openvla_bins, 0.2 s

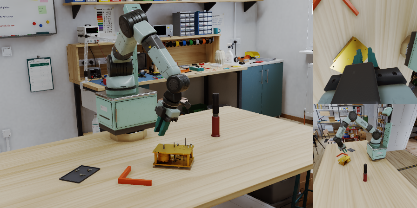R 14 113 1611, -32 87 38, -60 -49 63, 20. Camera 624, -4 -97 -23

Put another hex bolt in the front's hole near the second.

93 132 122 152 128 115 67
